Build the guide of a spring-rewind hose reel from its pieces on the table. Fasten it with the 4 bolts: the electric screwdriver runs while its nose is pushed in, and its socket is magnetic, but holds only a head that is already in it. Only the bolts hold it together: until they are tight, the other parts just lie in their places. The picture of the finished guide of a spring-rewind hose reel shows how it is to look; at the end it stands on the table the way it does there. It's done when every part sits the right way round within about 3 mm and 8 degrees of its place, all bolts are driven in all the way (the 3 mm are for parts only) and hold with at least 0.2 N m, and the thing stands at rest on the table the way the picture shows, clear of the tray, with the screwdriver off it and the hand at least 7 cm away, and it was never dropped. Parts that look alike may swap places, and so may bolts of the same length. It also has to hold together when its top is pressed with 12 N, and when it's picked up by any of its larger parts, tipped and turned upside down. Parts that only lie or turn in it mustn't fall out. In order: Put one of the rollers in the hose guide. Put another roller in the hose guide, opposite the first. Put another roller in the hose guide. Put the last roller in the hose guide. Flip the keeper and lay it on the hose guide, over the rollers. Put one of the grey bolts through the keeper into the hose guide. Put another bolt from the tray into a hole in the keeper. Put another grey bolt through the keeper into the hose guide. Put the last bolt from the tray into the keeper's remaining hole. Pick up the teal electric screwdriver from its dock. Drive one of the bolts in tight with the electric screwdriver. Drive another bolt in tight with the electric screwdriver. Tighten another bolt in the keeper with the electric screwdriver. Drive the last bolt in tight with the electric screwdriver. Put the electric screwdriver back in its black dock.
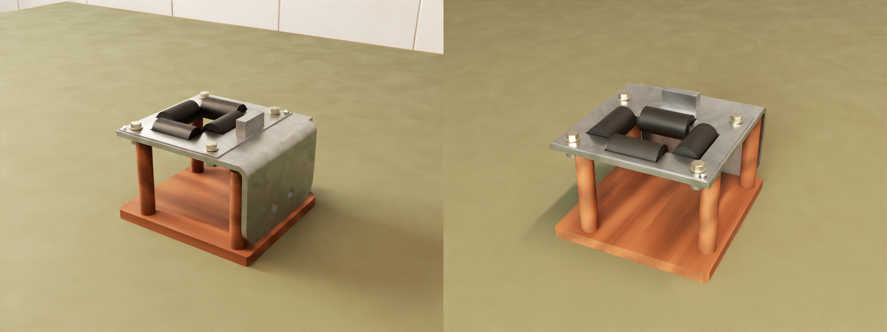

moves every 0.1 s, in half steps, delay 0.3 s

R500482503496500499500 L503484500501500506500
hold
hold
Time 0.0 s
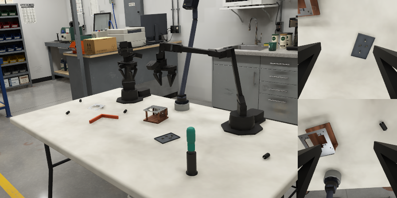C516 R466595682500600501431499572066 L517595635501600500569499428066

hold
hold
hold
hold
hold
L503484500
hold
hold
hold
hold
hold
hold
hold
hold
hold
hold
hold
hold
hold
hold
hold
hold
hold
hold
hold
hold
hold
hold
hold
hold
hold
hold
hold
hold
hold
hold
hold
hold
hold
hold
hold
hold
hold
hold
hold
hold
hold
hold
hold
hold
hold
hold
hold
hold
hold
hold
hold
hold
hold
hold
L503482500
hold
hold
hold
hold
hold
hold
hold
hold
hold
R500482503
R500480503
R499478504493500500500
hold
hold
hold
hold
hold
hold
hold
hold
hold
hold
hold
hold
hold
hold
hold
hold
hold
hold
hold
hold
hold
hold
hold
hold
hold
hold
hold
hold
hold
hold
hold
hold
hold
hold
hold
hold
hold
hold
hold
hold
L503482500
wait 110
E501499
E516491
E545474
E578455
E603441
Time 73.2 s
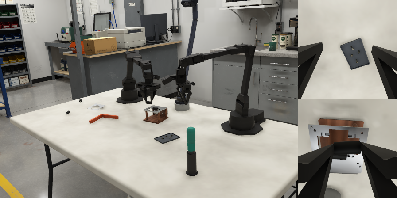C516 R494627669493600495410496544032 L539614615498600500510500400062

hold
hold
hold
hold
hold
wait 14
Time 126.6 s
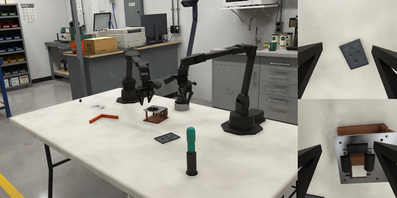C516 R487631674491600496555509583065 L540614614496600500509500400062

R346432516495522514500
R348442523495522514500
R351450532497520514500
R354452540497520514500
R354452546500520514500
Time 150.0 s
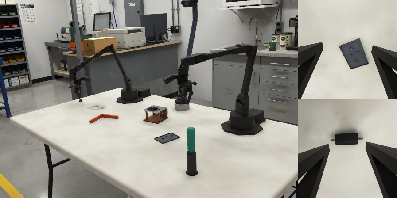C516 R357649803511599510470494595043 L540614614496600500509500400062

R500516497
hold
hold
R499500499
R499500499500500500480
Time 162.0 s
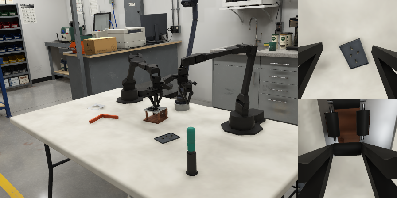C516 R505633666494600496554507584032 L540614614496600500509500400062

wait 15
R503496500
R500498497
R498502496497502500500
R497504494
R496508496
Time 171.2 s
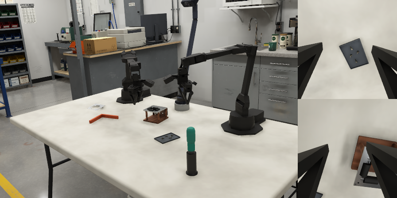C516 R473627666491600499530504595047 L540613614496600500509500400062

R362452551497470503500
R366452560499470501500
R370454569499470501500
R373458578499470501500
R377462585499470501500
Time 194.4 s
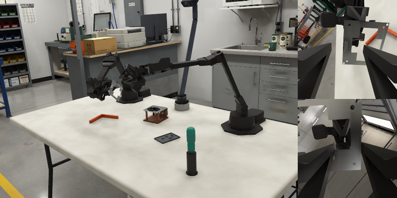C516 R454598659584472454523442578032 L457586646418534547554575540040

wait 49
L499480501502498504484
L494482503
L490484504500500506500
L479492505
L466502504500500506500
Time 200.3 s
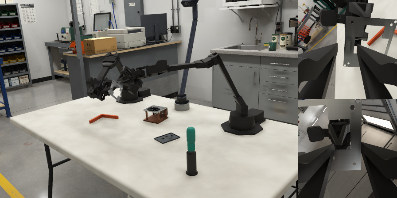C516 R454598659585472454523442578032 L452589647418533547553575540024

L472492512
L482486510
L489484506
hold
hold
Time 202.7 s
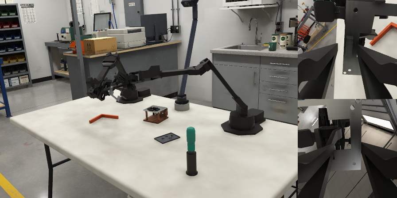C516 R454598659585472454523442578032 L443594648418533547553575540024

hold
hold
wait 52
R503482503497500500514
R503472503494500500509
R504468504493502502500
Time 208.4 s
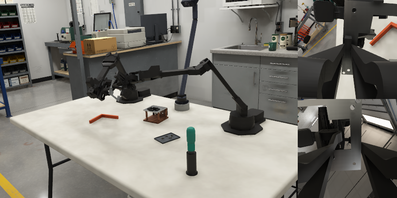C516 R454598659584472454523443579032 L443594649418533547553575540007

R503466506
hold
hold
R500472506
R490486507494500500500
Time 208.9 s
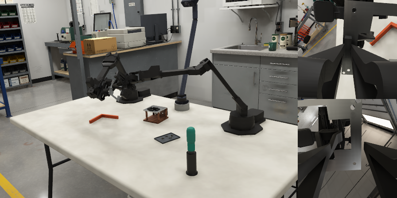C516 R454598659584472454523442578041 L443594649418533547553575540007

R479498513497500500500
R464506521
R451516528
R440522537
R434524542
R437526548497498503500
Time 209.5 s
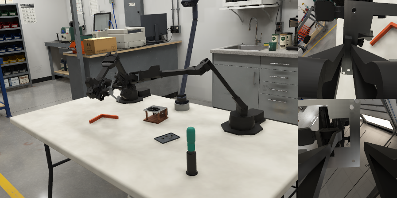C516 R452598660584471454523443579041 L443594649418533547553575540007

R457518550493496513521
R487498554485492527500
R524488556475486543500
R561484561466478562500
R585482567456470577500
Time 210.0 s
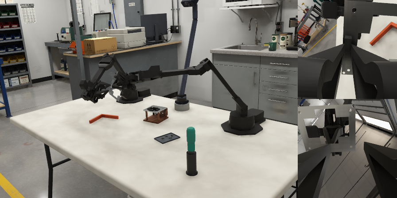C516 R442603666585472455524443579041 L443594649418533547553575540007

R596488576450462587500
R594498584444452593500
R581508594437444598500
R563514599433436599500
R540518600430430599500
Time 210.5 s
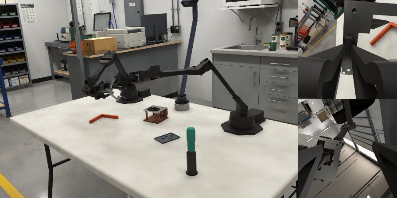C516 R451610678596501471528469591062 L443594649418533547553575540007

R515516594427422596500
R492512589430416593500
R472502584433410591500
R455492579435406588500
R439480572440402586500
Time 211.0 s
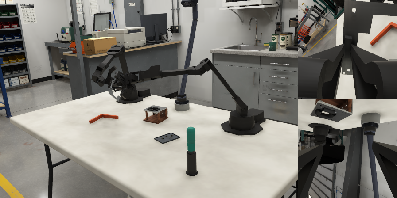C516 R462617696583555500489517598062 L443594648418533547553575540007

R426468562444400585500
R422456550451404580500
R424448536461414573500
R435448524470430560500
R451452514477448544500
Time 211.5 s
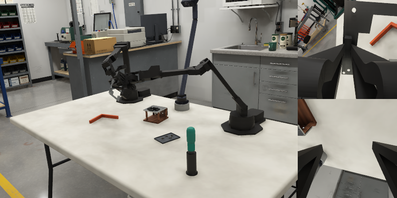C516 R453620711535593509421524557062 L443594648418533547553575540007

R468460508482466530500
R482470505
hold
hold
hold
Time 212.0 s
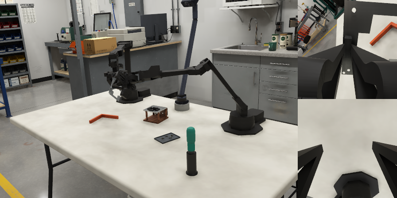C516 R442615716497600500401497514062 L443594648418533547553575540007

hold
R501482501493498502500
hold
hold
hold
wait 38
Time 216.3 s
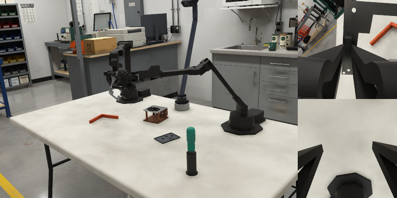C516 R440614716492600498401493509062 L443594648418533547553575540007

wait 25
L509448503499502510500
L514434514495506514500
L523426533483514517500
L535432559472526518500
L548442582459540519500
L564456600444554521500
L580470610434564523500
L593478611427574524500
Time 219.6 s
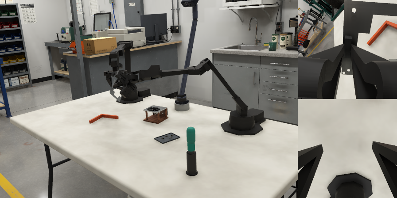C516 R440614716492600498401493509062 L445596653421536550554579528007

L604480608424580524500
L617486595420586523500
L626490585418592524500
L633492572417598523500
L637496556416604519500
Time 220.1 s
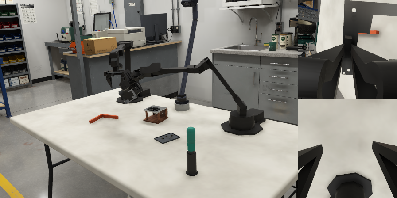C516 R440614716492600498401493509062 L459606673445559560548581465007

L638496538413608516500
L633492517415610513500
L624482500420606509500
L611480488429596504500
L592486485441578501500
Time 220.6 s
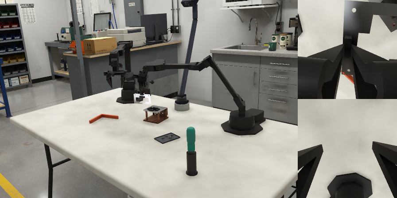C516 R440614716492600498401493509062 L484618685479588543495542410007

L569498489456560500500
L542522493470538499500
L521534495484522499500
L510530498492510500500
L503522500
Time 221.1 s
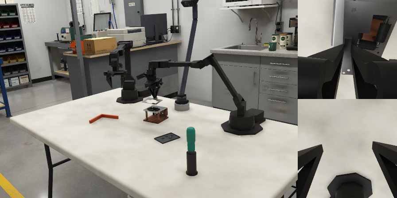C516 R440614716492600498401493509062 L502625683498600507443504418007

hold
L500504503
hold
hold
hold
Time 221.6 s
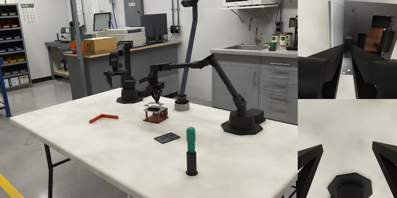C516 R440614716492600498401493509062 L504631683500600501438501422007

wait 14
L499480501503500506500
L499462501506500511500
L497458503506500514500
L496460502
L496474502506500511500
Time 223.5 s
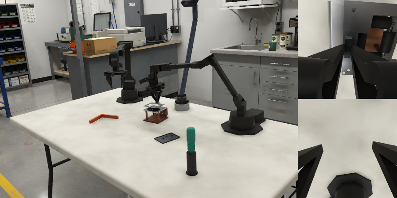C516 R440614716492600498401493509062 L505632683500600501438501422007

L497500500503500506500
L499506501502500504500
L499504501
hold
L499494501
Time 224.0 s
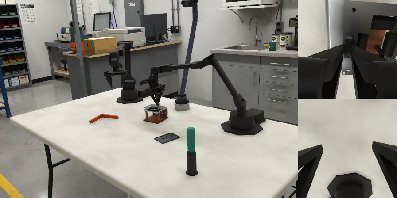C516 R440614716492600498401493509062 L504634683498600501438500422007

hold
hold
hold
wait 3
L499486501
L499472504503500506500
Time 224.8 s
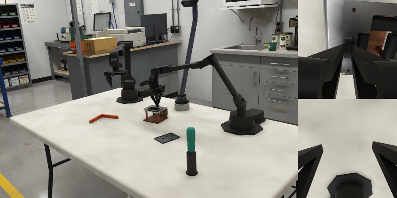C516 R440614716492600498401493509062 L504636683498600501438500422007

L497460506504500507500
L496454507
L496456507
L496470507503500506500
L497486506503500503500
L497492506
L499494504
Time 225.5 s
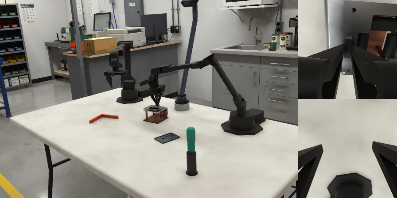C516 R440614716492600498401493509062 L505635683498600501438500422007

L499494504
L499494504500500503500
hold
hold
hold
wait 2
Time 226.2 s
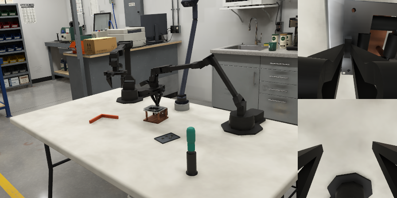C516 R440614716492600498401493509062 L505636683498600501438500422007

hold
L497492503501500501500
L496496502
L496498502
L496500502501500501500
L494500500501500501500
L497502500500500500500
L497500500
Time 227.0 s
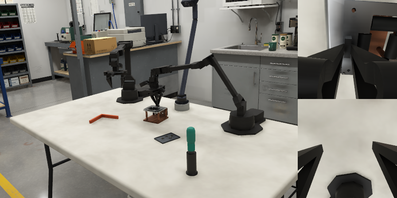C516 R440614716492600498401493509062 L505637683498600501438500422007

hold
hold
hold
hold
hold
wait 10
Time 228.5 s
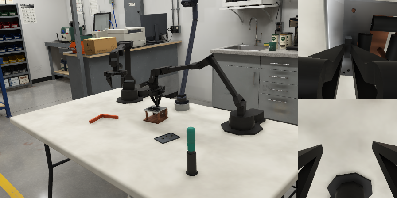C516 R440614716492600498401493509062 L505638683499600501438500422007

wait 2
L497494500501500501514
L496482502502500504506
L496472504503500506500
L496468504
L496466504504500507500
L494452506504500510500
L493434504506498511500
L493420496506494511500
L491408483507486513540
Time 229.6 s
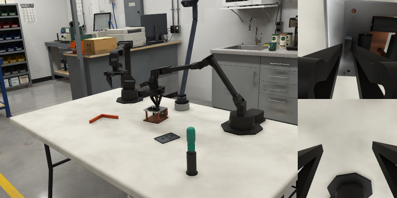C516 R440614716492600498401493509062 L505638683499600501438500422013

L486400459506472511540
L483398434506458511540
L481402404507440510539
L478408382507426513500
L483422365506414511500
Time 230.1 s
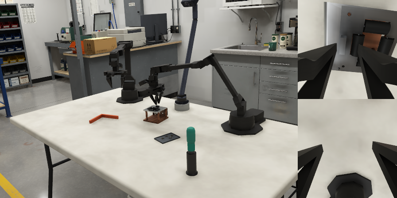C516 R440614716492600498401493509062 L504634681499600500442500418027

L491436356506406508500
L500446353504402510500
L508452350506400511500
L518458351505400513500
L528464355505398513500
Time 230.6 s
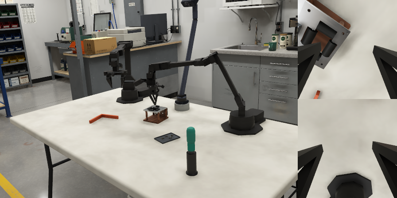C516 R440614716492600498401493509062 L501626657498600500495500400066

L535474362503400511500
L538484370504404510500
L543500383503412511500
L543514394503420511500
L541518414502432510500
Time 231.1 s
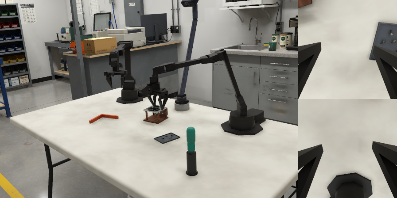C516 R440614716492600498401493509062 L506626629497600500560501420066

L532518431502446510500
L524508451502462510500
L516496469500474511500
L508484483499484510500
L503476491
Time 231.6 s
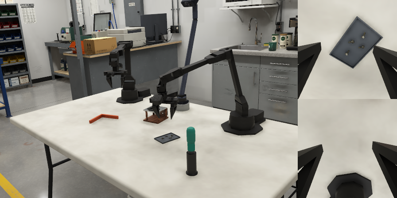C516 R440614716492600498401493509062 L513634612497600499590502456066

hold
hold
hold
hold
hold
hold
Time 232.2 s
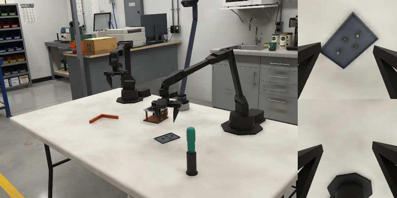C516 R440614716492600498401492509062 L516637609497600499594502466066

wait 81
L494470497500500508464
L493484499503502503500
L491500497504506496500
L491510495511512486500
L494524489519518477500
L497530486529526470500
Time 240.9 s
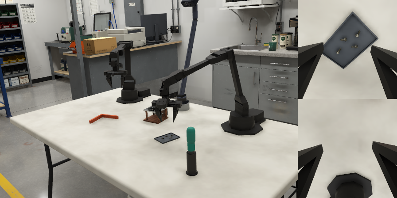C516 R440614716492600498401492509062 L516637609497600500594503466055

L500534483539532465500
L502534483549536464500
L502530483557538466500
L502524483556534473500
L501516484552530480500
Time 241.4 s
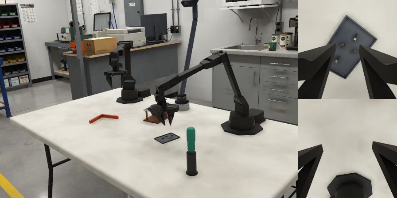C516 R440614716492600498401492509062 L516642607514598513588494453030

L500508486542522488500
L500500489531516494500
L497496492520508497500
hold
hold
